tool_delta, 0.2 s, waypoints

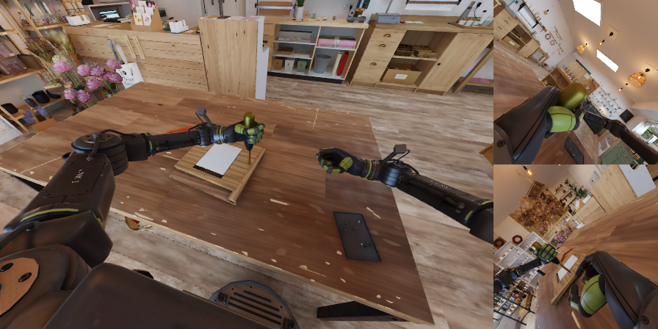R 238 404 380, -96 12 -24, -25 0 97, 6, tips 18 32 107, 18 62 108, 7 44 74, -10 40 66, -22 39 59. L 51 321 420, 69 -8 -72, -70 19 -69, 0, tips 36 -66 101, 20 -35 72, 6 -33 72, -9 -29 69, -20 -28 67. Base. Head 17 47. Camera 541, 0 73 68, 100 0 0

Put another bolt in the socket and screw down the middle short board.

R500500500t500500500i500500500m500500500r500501499l500500500 L498501500500499500501t497491495i502493481m500489482r499487480l498489481 B500500500 E500500
